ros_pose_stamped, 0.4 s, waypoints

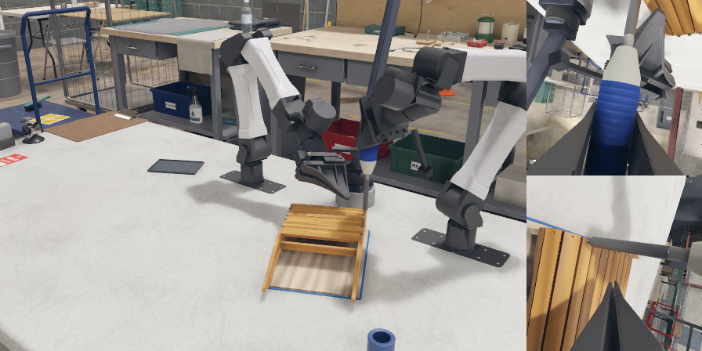R 173 75 104, 53 68 -51, 17 50 85, 3. L 150 111 222, -23 -85 -48, 96 -27 1, 37. Camera 1150 657 618, -71 -59 -38, -64 77 -2
right_pose: {position: {x: 0.1730, y: 0.0755, z: 0.1044}, orientation: {x: 0.210, y: 0.843, z: 0.452, w: 0.202}}
right_gripper: {position: 0.0025}
left_pose: {position: {x: 0.1497, y: 0.1110, z: 0.2224}, orientation: {x: 0.686, y: 0.518, z: -0.405, w: 0.313}}
left_gripper: {position: 0.0371}

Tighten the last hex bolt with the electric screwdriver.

left_pose: {position: {x: 0.1518, y: 0.1100, z: 0.2199}, orientation: {x: 0.684, y: 0.521, z: -0.408, w: 0.306}}
left_gripper: {position: 0.0271}
